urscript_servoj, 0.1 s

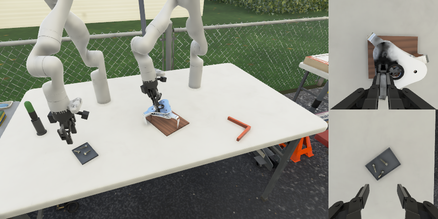R joints -16 33 2 98 -1 48 98, 506 -468 121, 0 0 -100, 98 -17 0, 61. L joints 44 42 -20 85 22 65 -3, 362 -55 121, 3 18 -98, 93 36 9, 11. Camera 1204 -267 679, -78 24 -58, 30 95 0
servoj([-0.2846, 0.5800, 0.0263, 1.7149, -0.0188, 0.8448, 1.7144]) # right
rq_move(74) # right
servoj([0.7764, 0.7359, -0.3469, 1.4763, 0.3753, 1.1370, -0.0539]) # left
rq_move(224) # left

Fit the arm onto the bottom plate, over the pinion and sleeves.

servoj([0.7506, 0.7179, -0.3576, 1.5102, 0.3672, 1.0949, -0.0424]) # left
rq_move(254) # left
